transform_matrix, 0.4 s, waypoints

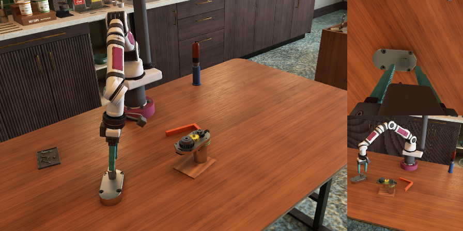R 376 -315 91, -11 -13 -99, -80 60 1, 50. Camera 1208 -676 737, -70 52 -49, 61 79 -5
matrix: -0.592 -0.799 -0.106 0.376 -0.788 0.601 -0.129 -0.315 0.167 0.007 -0.986 0.091; gripper: 0.050

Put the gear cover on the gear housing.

matrix: -0.586 -0.803 -0.105 0.372 -0.792 0.595 -0.137 -0.322 0.172 0.003 -0.985 0.048
